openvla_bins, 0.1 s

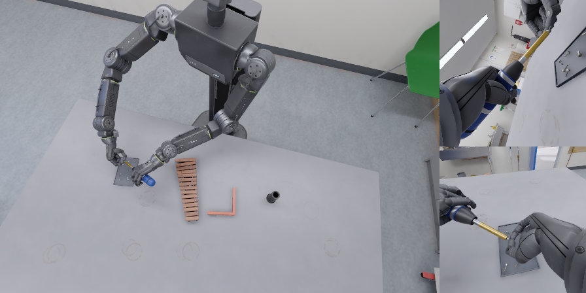R -455 73 1101, 60 52 61, -54 82 -18, 0, tips 15 34 90, 16 45 91, 6 37 55, -9 36 49, -18 34 45. L -363 159 1043, -31 88 37, 79 2 61, 0, tips 14 -47 100, 18 -60 104, 4 -34 102, -10 -52 102, -23 -54 92. Base. Camera 1137, 5 -40 -92

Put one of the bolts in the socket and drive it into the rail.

128 128 128 128 128 128 0 128 128 128 128 128 128 128 128 128 128 128 128 128 128 128 128 128 128 128 128 128 0 128 128 128 128 128 128 128 128 128 128 128 128 128 128 128 128 128 128
